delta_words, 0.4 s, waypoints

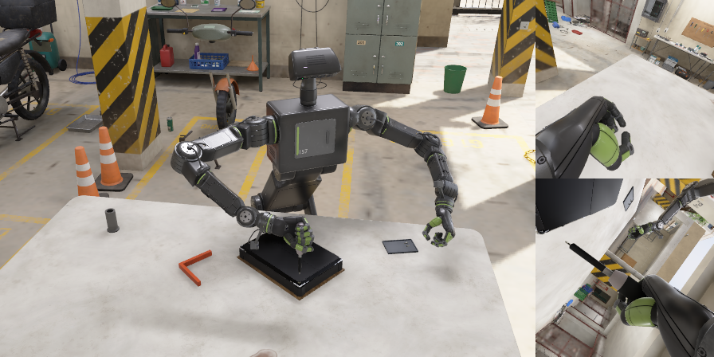R 120 919 1276, 54 10 -84, 83 8 55, 0, tips 35 63 103, 20 37 69, 6 34 70, -9 31 64, -22 31 60. L 548 1056 1487, -72 61 -34, -51 -13 85, 2, tips 18 -35 106, 18 -60 108, 6 -43 74, -10 -40 66, -21 -39 60. Base. Camera 1147, 0 47 88, 100 1 0

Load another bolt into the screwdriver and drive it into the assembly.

R right 1 down 2 near 3 tipaway 0t500502499i499508489m499512489r499511485l501509491 L down 1 near 3 tipaway 0t500500500i500500500m500500499r500500499l500500499 B500500500
